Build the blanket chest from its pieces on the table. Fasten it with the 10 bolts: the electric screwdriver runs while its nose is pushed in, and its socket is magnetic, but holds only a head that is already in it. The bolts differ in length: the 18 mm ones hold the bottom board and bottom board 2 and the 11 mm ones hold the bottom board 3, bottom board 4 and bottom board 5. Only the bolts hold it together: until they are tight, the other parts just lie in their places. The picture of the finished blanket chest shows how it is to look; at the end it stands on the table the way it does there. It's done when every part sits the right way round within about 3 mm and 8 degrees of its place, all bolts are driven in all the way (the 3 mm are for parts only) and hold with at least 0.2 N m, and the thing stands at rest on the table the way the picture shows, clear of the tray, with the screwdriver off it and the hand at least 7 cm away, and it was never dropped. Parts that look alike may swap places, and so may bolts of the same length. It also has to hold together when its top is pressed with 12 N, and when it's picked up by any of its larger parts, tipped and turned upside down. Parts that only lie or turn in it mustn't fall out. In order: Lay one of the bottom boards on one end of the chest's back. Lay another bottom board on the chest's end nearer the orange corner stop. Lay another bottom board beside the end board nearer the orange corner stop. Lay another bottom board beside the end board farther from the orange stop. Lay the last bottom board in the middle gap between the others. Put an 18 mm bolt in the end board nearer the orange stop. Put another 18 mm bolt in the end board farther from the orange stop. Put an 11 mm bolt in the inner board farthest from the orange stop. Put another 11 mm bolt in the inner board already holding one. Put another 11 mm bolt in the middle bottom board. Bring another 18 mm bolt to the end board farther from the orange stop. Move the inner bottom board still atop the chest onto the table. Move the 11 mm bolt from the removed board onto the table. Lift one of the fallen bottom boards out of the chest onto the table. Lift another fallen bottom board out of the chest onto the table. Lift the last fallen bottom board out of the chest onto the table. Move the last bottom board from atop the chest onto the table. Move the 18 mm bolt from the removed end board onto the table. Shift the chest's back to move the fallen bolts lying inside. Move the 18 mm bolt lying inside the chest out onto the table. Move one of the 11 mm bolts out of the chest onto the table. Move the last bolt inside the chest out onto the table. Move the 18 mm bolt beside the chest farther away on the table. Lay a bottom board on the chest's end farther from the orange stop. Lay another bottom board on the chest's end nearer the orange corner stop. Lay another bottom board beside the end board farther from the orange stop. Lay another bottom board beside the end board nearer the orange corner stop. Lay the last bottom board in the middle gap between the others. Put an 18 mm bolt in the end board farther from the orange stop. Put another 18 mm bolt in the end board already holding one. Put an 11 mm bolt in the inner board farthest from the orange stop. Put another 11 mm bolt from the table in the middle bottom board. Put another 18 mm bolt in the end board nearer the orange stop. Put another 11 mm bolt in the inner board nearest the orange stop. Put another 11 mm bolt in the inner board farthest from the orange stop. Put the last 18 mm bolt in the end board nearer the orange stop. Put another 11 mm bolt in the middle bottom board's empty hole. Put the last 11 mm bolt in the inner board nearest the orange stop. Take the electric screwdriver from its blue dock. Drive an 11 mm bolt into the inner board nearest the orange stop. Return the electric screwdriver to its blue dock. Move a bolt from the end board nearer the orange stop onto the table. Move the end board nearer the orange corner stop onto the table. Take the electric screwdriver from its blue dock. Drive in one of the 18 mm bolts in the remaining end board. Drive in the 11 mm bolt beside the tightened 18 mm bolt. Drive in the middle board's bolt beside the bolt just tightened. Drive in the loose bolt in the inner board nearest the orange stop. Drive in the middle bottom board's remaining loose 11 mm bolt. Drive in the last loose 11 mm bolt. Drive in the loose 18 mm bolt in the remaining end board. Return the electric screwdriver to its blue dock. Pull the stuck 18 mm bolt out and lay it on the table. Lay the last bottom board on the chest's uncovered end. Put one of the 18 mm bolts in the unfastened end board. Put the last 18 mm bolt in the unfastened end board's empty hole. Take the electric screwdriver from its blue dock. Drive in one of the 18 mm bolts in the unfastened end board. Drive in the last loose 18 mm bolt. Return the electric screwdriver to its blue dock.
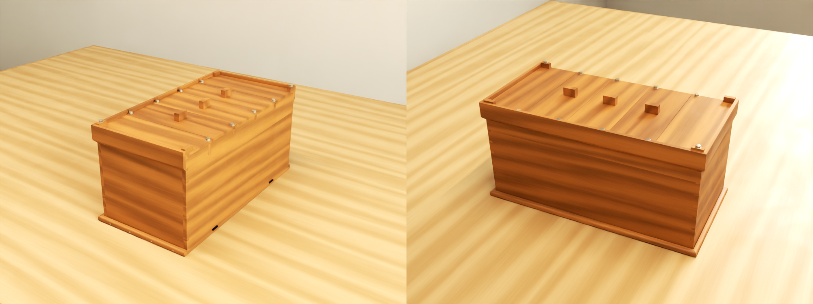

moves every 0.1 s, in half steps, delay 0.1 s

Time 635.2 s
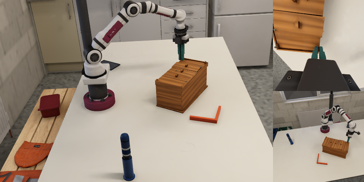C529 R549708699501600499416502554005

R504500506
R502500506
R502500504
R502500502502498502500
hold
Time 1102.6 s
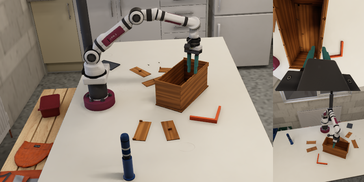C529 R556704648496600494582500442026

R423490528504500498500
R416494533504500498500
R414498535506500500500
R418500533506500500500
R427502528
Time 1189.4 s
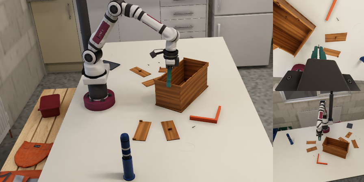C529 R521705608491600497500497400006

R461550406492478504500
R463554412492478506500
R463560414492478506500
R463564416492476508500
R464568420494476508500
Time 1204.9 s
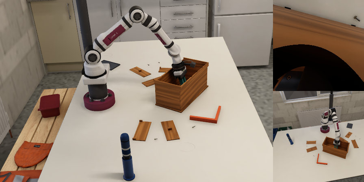C529 R552742660523596488547500588012

R498506500
hold
hold
hold
R500502500500500500488
hold
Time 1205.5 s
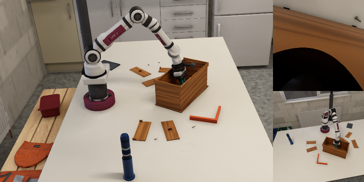C529 R552743660523596488547500588012

hold
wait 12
R500500500
R500496500
R502486500
R502474500
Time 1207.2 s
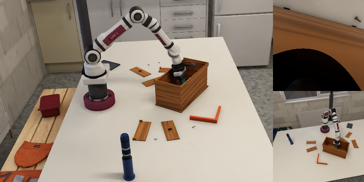C529 R552742660523596487547500588006

R500460500
R500446500
R500432500
R502424498
R500420500
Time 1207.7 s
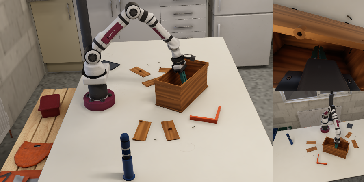C529 R552731660524596488547500588006

R500420500
R500420500
R502420498
R502424496
R502432496500502502500
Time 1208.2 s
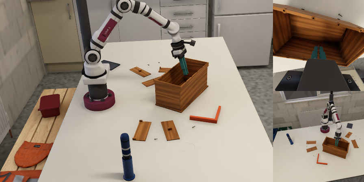C529 R552710660524596488547500588006

R500448498
R500464500
R500482502
R500492502
R500498500
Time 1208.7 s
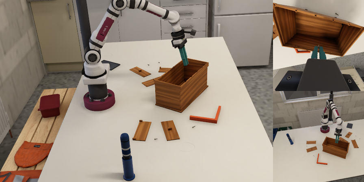C529 R552697659523597488547500588006

hold
hold
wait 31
R498500502
R495496510502502500500
R487494525502504502500
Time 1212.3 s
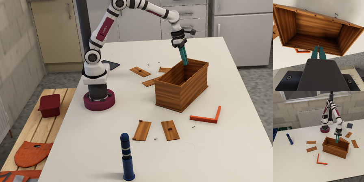C529 R552697660523597488547500588006

R474494545502508502500
R465498564504510504500
R458508578506512506500
R453520589506512506500
R449530593504512504500
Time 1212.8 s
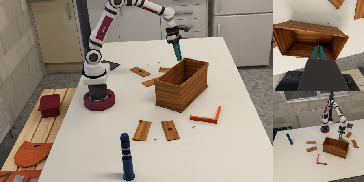C529 R544697674520597489555499584006

R447534593504510504500
R447536591504510506500
R447536591502510506500
R449536591502510504500
R451534591502508502500
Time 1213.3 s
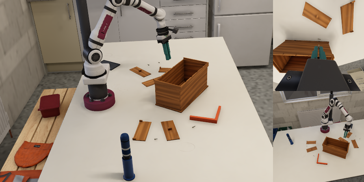C529 R530706698516598488563500578006

R451534591502508502500
R449538589502510504500
R447540587502510502500
R447542587500508502500
R447540587500508502500
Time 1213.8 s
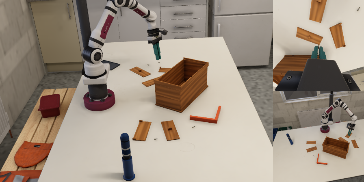C529 R517715721514598486569500573006

R447540587500508502500
R447540587502510500500
R447540587502510500500
R450540583500510500500
R452542581500510500500
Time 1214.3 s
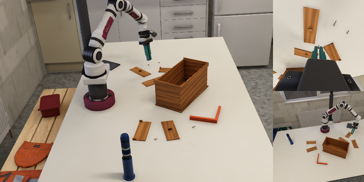C529 R503726743512598484575502566006

R452544583500510498500
R453544585500510496500
R454542583498512496500
R462540576498512496500
R473538560500510496500
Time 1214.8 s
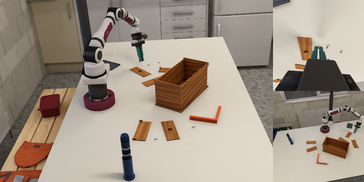C529 R491736763513597479581502558006

R484532541502506498500
R491526525
R497520512502502500500
R500514504
R500508502500500498500
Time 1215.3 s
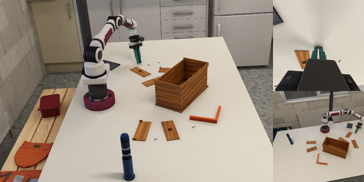C529 R488743771513597479584501555006

hold
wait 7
R500500500500500500514
R500500500500500500508
hold
hold
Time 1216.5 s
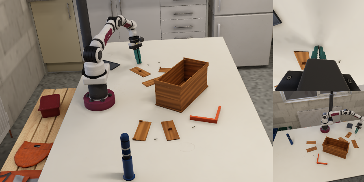C529 R488744771514597478583500555012

hold
hold
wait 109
R500498500
R500494500
R504488494500500498525
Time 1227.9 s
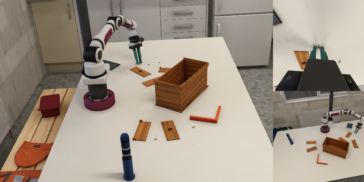C529 R488743771514597478583500555014

R511482481500498496500
R526480463497496490500
R541480440495496486500
R554482425495494482500
R564486416493494482500
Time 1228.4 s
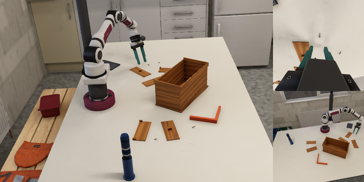C529 R494739762522595478582495557039

R567488410491494482500
R565486408489496485500
R563484406487496485500
R565484404485498485500
R565486400483498487500
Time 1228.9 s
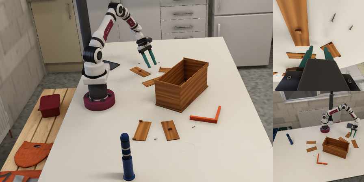C529 R511735739536589472578488562039

R563486398483498487500
R561488399481498487500
R561492401479498487500
R561496403477500489500
R559504405475500489500
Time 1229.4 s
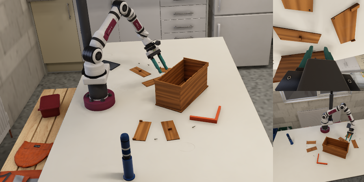C529 R527733713545580461575489565039

R553510411473500489500
R550516421471502490500
R541516436476502493500
R528516456482502495500
R515512475488500497500
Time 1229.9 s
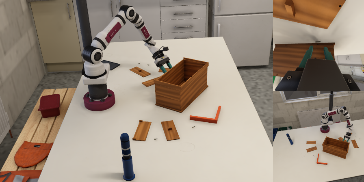C529 R539736693549567445575499566039

R507506490
hold
hold
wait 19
R500500498500500500490
R500502500
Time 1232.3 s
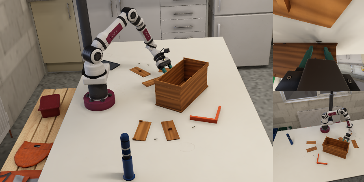C529 R540737691550564442575500566039

R500506500
R500510502
R500512500
R500514500
R500516498
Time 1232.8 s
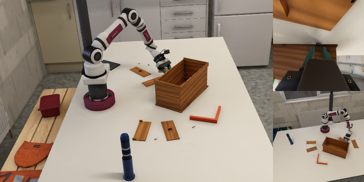C529 R540740691550564442575500566029

R500516498
R500514500
R500510500
hold
R500502500
